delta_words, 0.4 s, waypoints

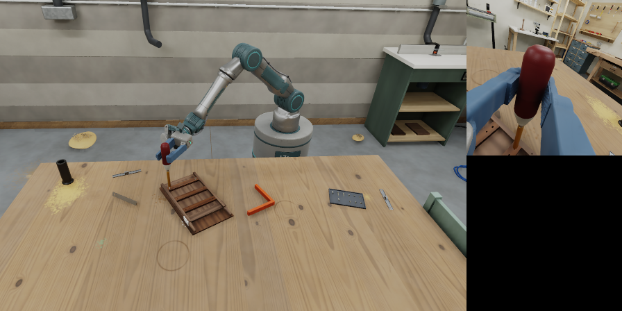R -267 698 999, -46 15 -88, -89 0 46, 32. Base. Camera 1654, 2 56 82, 100 -3 0

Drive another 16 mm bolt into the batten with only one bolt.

R down 4 near 1 tipaway 0 close 10
